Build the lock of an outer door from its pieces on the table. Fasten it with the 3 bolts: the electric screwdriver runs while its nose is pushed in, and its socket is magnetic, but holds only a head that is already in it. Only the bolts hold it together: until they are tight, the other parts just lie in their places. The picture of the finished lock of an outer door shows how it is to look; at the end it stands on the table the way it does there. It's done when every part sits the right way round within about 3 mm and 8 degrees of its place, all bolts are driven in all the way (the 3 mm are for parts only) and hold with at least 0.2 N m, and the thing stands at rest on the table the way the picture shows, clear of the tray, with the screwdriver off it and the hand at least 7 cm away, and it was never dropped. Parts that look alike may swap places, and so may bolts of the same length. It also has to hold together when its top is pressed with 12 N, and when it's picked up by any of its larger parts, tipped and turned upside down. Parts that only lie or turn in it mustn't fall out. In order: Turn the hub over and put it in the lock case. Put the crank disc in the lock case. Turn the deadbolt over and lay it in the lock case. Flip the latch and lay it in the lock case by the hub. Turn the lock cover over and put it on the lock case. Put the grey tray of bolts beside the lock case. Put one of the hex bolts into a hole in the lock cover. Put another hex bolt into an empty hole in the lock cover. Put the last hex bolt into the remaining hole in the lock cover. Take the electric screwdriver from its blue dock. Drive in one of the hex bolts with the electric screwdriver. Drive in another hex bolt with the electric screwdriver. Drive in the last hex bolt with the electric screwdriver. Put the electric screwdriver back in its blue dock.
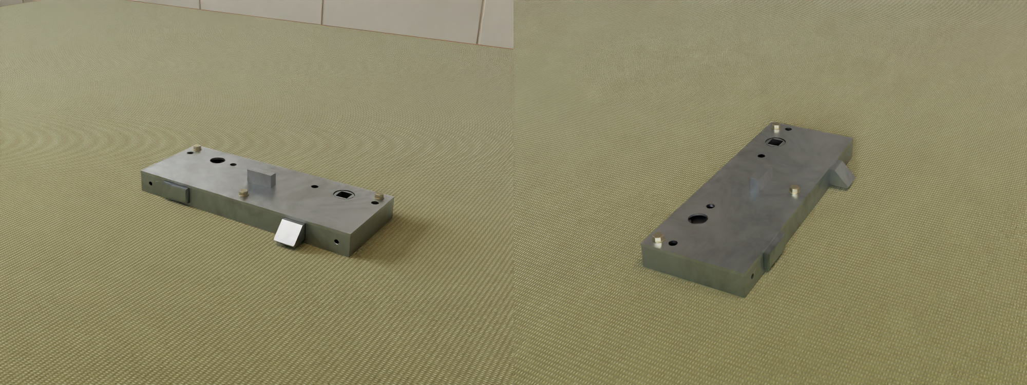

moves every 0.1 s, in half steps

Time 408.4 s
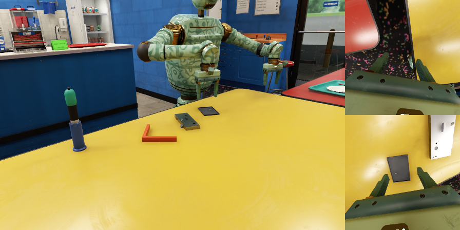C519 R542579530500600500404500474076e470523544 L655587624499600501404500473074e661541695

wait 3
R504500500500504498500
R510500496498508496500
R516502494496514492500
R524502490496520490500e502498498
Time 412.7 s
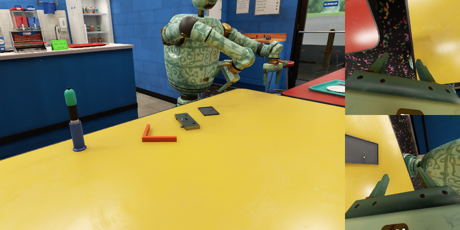C519 R554567556447566553472427562076e521497542 L655587624499600501404500473074e661541695

R462462446436522564500e530474516
R472460454438522556500
R478462462442522548500e526478514
R484464468446522540500
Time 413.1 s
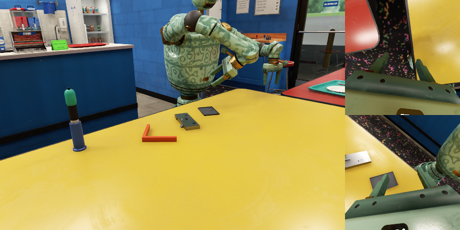C519 R548559546428560536511458590076e527491545 L655587624499600501404500473074e661541695

R488468474454520532500e514486510
R492470480460516524500
R494478486468512518500
R496484490476510514500e508494504
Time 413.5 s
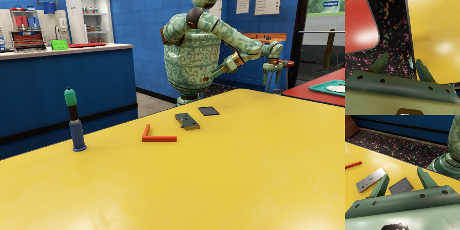C519 R546553542422555528528491596076e529488547 L655587624500600501404500473074e661541695

R498488494484506510500
R498494496492502504500
hold
hold
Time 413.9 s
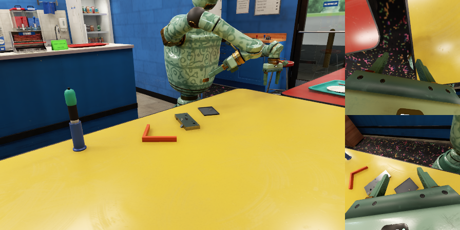C519 R546551541420554526531499595076e530487547 L655587624500600501404500473074e661541695

hold
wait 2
R498498502
hold
R500502502
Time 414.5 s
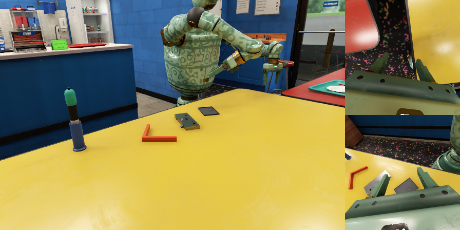C519 R546551541420554526531499595076e530487547 L655587624499600501404500473074e661541695

R500512502
R498524502500502500460
R498546500500502500460
R498564500500500500460
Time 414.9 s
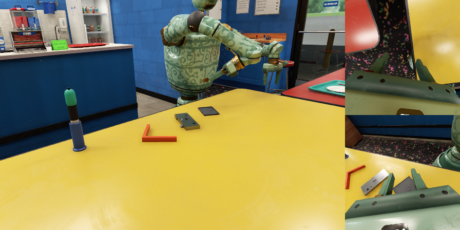C519 R546559541420554527532499595036e530492546 L655587624499600501404500473074e661541695

R498578500500500500484
R498584500
R500586502
R500584502
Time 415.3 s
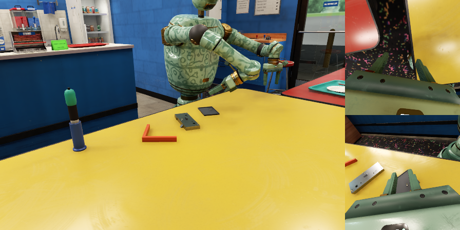C519 R546577541420553527532499595030e532506545 L655587624499600501404500473074e661541695

R500580502
R498570500
R498550500
R500530500
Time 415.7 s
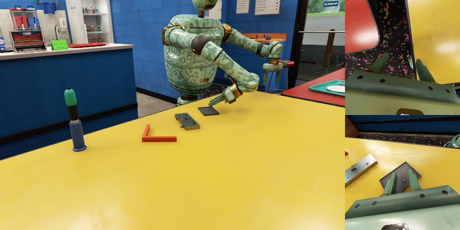C519 R546590541420553527532499595030e535518547 L655587624499600501404500473074e661541695

R500514502
hold
hold
R500498500
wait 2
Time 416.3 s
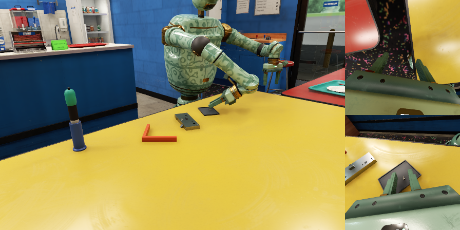C519 R546591541420554527532499595030e535519547 L655587624499600501404500473074e661541695

hold
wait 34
R500500500500500500497
R500502500
R500504500500502500497
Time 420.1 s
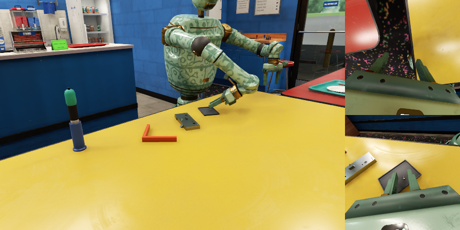C519 R546592541420554527532499595024e535520547 L655587624499600501404500473074e661541695

R500506502500504500500
R498508502500504500497
R498508502
R498506500498502500497
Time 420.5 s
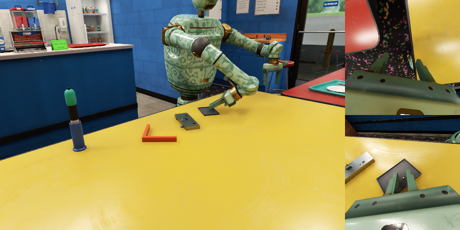C519 R546593542421554529534499594018e535521547 L655587624499600501404500473074e661541695

R500506500
R498508500500500500497
R498510502
R500510502500500500497
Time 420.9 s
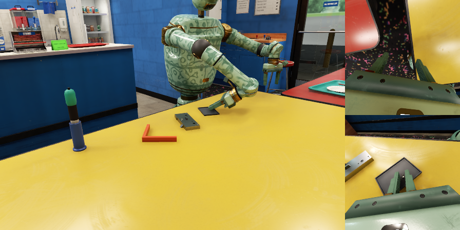C519 R546595542421554529534499594012e536523548 L655587624499600501404500473074e661541695

R500506500
R498498500
hold
hold
